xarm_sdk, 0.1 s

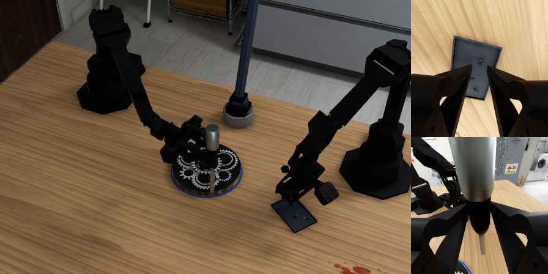R 391 82 223, 11 97 -20, 99 -11 0, 30. L 294 286 37, -4 -8 -100, -90 44 0, 22. Camera 1323 502 1231, -66 -31 -68, -41 91 -1
right.set_servo_cartesian([391.1, 81.9, 222.8, -179.6, -78.5, 83.2])
right.set_gripper_position(382)
left.set_servo_cartesian([293.7, 286.1, 36.6, -179.7, -5.2, -115.9])
left.set_gripper_position(289)

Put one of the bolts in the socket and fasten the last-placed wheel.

right.set_servo_cartesian([391.0, 81.7, 222.6, -179.5, -78.4, 83.1])
right.set_gripper_position(320)
left.set_servo_cartesian([292.2, 285.9, 33.7, -179.8, -5.3, -115.8])
